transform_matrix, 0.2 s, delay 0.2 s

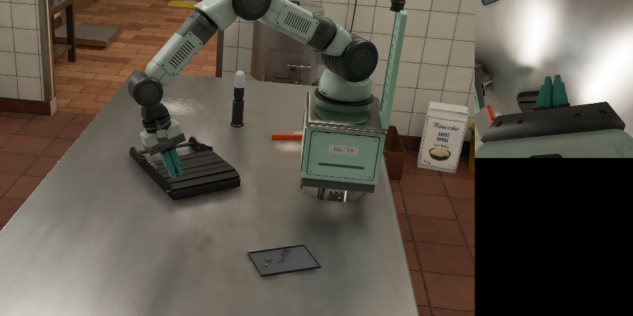R 413 267 131, -33 -4 -94, 81 49 -31, 6. Camera 143 1740 874, 7 -90 -42, -99 -11 6
matrix: -0.476 0.815 -0.331 0.413 0.870 0.492 -0.041 0.267 0.130 -0.307 -0.943 0.131; gripper: 0.006

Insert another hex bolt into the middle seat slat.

matrix: -0.312 0.940 -0.134 0.461 0.942 0.289 -0.171 0.185 -0.122 -0.180 -0.976 0.123; gripper: 0.005
